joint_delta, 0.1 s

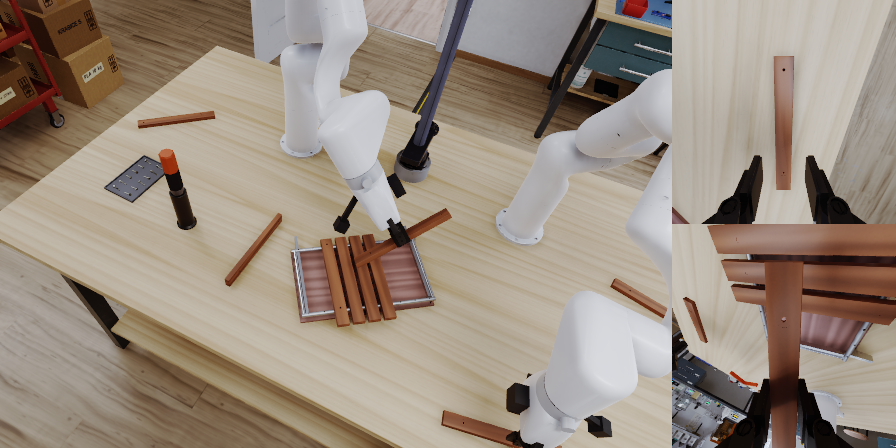R joints 40 -1 7 137 60 30 48, 365 60 163, -2 60 -80, -79 -50 -35, 25. L joints 143 -29 -146 106 -19 51 -74, 609 392 100, -1 -1 -100, 99 17 -1, 43. Camera 958 134 887, -59 -21 -78, -42 90 8

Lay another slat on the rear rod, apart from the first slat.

R506525508476363492475475 L495485506507476484517500
